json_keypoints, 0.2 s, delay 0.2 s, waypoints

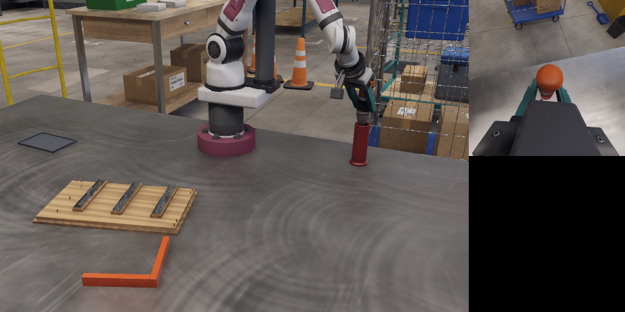R -42 378 922, -60 16 -78, 31 95 -3, 34. Camera 1176 582 1318, -82 -39 -41, -42 91 -1
{"arm": {"points": [30.2, 357.8, 1015.9, -49.9, 351.6, 922.7, -33.2, 403.4, 920.8]}}

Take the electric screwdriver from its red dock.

{"arm": {"points": [30.2, 357.7, 1035.9, -44.7, 367.9, 942.1, -38.5, 387.2, 941.5]}}
